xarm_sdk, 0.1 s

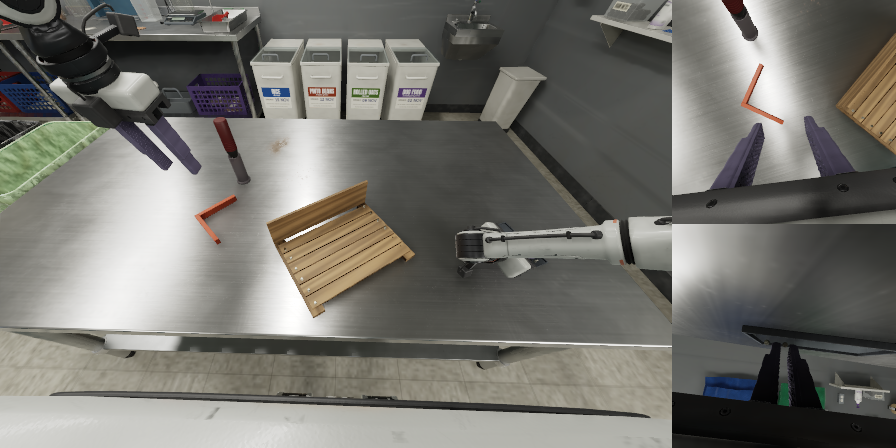R 482 -507 20, 24 -88 -42, 96 26 0, 11. L 514 329 255, 20 -4 -98, -17 -98 1, 56. Base. Head 2 51. Camera 146 2 529, 63 2 -78, 3 -100 0
right.set_servo_cartesian([481.8, -506.6, 20.0, 179.5, 65.2, 104.9])
right.set_gripper_position(73)
left.set_servo_cartesian([514.0, 329.2, 255.5, 179.6, -11.9, -10.0])
left.set_gripper_position(373)
base.move(0.0, 0.0, 0.0)
head.move(1.7, 50.9)

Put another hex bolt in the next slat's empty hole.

right.set_servo_cartesian([481.4, -505.8, 18.3, 179.4, 65.2, 104.9])
left.set_servo_cartesian([513.9, 329.2, 255.1, 179.6, -11.9, -10.0])
head.move(1.6, 50.9)
